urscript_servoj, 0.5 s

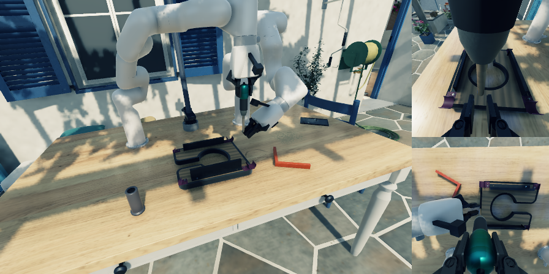R joints 39 30 20 63 -10 88 57, 443 142 316, 1 -1 -100, -2 -100 1, 36. L joints 0 4 -3 140 68 65 -140, 444 170 138, 0 -84 -55, -100 0 0, 20. Camera 1072 -184 487, -86 22 -46, 29 95 -8
servoj([0.6722, 0.5249, 0.3462, 1.1043, -0.1802, 1.5426, 0.9974]) # right
rq_move(151) # right
servoj([-0.0010, 0.0770, -0.0437, 2.4491, 1.1819, 1.1343, -2.4432]) # left
rq_move(198) # left

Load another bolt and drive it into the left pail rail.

servoj([0.6175, 0.5366, 0.3284, 1.0978, -0.1758, 1.5339, 0.9267]) # right
rq_move(255) # right
servoj([-0.0645, 0.0213, -0.1126, 2.4354, 0.9630, 1.1538, -2.3200]) # left
rq_move(236) # left
